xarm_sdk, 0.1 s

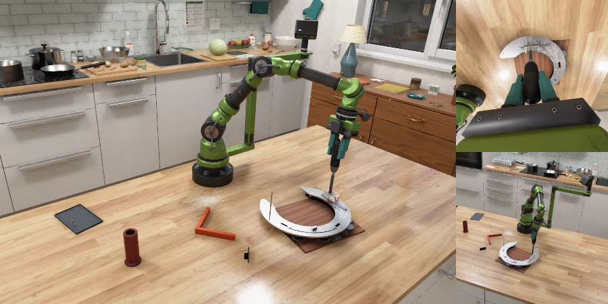R 426 206 222, 0 -16 -99, 100 -2 0, 30. Camera 1101 -796 747, -71 56 -42, 61 79 3
arm.set_servo_cartesian([426.2, 205.7, 222.2, 179.9, 8.9, 88.9])
arm.set_gripper_position(275)

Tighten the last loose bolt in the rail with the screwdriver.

arm.set_servo_cartesian([426.2, 205.6, 216.2, 179.8, 8.9, 88.9])
arm.set_gripper_position(0)
